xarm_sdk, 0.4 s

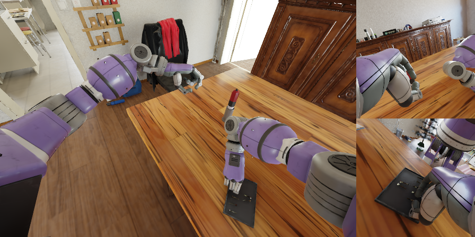R 425 -64 7, -10 -21 -97, -99 -10 12, 2, tips 18 35 106, 18 59 108, 6 44 74, -10 41 65. L 580 187 248, 1 -56 -83, -67 61 -42, 2, tips 18 -34 106, 18 -59 108, 6 -43 74, -10 -40 66. Base. Head 28 46. Camera 158 37 555, 62 32 -72, 46 -89 0
right.set_servo_cartesian([425.4, -63.9, 7.4, 172.9, -11.6, -83.0])
right.set_gripper_position(13)
right.move_thumb(17.6, 34.9, 106.5)
right.move_index(18.2, 59.1, 107.6)
right.move_middle(6.0, 43.7, 74.3)
right.move_ring(-10.0, 40.7, 65.4)
left.set_servo_cartesian([580.3, 187.3, 247.8, -153.1, -21.4, -142.9])
left.set_gripper_position(16)
left.move_thumb(17.8, -34.5, 106.1)
left.move_index(18.2, -59.1, 108.1)
left.move_middle(6.2, -43.4, 74.3)
left.move_ring(-9.9, -40.4, 65.9)
base.move(0.0, 0.0, 0.0)
head.move(27.5, 45.7)

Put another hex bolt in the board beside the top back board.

right.set_servo_cartesian([424.9, -67.3, -2.8, 173.0, -11.7, -83.0])
right.set_gripper_position(18)
right.move_thumb(17.6, 34.5, 106.5)
right.move_middle(6.0, 43.8, 73.7)
right.move_ring(-9.9, 40.7, 65.5)
left.set_servo_cartesian([580.3, 187.5, 247.8, -153.1, -21.4, -142.9])
left.set_gripper_position(17)
left.move_middle(6.1, -43.4, 73.8)
left.move_ring(-9.9, -40.4, 66.0)
base.move(0.0, -0.2, 0.0)
